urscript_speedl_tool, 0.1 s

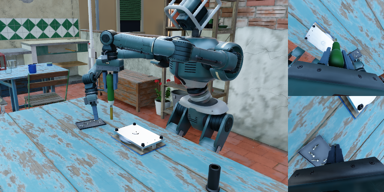R -248 509 1253, 19 94 -30, 11 -32 -94, 3. L -144 290 1082, 0 100 0, -94 0 34, 34. Base. Camera 567, 0 30 96, 100 -1 0

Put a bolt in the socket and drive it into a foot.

speedl(in_tool([0.075, 0.130, 0.043, -0.75, 0.59, 1.12]), a=5) # right
rq_move(255) # right
speedl(in_tool([0.000, 0.000, 0.000, 0.00, 0.00, 0.00]), a=5) # left
rq_move(255) # left
set_base([0.000, 0.000, 0.00])
